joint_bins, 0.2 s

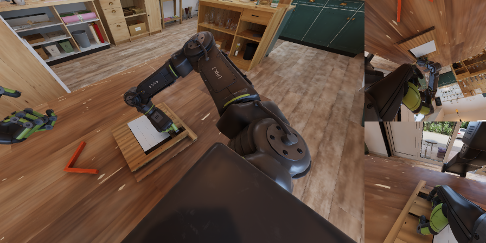R joints 100 33 -128 93 -61 97 66, 363 -277 36, -4 -45 -89, -99 11 -1, 28, tips 17 18 107, 16 77 108, 6 45 62, -10 43 56, -22 42 51. L joints 85 51 -72 101 138 -55 144, 471 33 328, 13 -96 23, 22 26 94, 31, tips 16 -15 108, 16 -79 109, 6 -44 74, -10 -40 66, -21 -39 59. Torso joints 325. Base. Head -45 52. Camera 76 -53 527, 44 -44 -79, -71 -71 0

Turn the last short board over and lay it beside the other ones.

126 126 127 125 127 128 129 35 128 128 128 128 128 128 128 128 128 128 128 128 128 128 128 128 128 128 128 128 128 128 84 128 128 128 128 128 128 128 128 128 128 128 128 128 128 128 128 128 128 128 128 128
